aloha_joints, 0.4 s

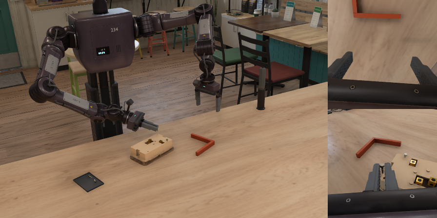R joints 58 29 -124 103 41 -25 -124, 425 93 847, 61 73 -31, 77 -64 0, 8. L joints 111 61 -127 100 -70 6 -123, 466 353 913, 0 1 -100, -94 -34 0, 109. Torso joints 743. Base. Camera 1919 -507 1662, -84 36 -41, 42 91 -5
[1.944, 1.064, -2.219, 1.748, -1.229, 0.108, -2.149, 0.99, 1.012, 0.505, -2.173, 1.806, 0.719, -0.428, -2.167, 0.08, 0.743, 0.000, 0.000, 0.000]

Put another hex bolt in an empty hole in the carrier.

[1.943, 1.063, -2.220, 1.747, -1.229, 0.109, -2.149, 0.99, 1.011, 0.505, -2.173, 1.802, 0.717, -0.426, -2.164, 0.00, 0.743, 0.000, 0.000, 0.000]
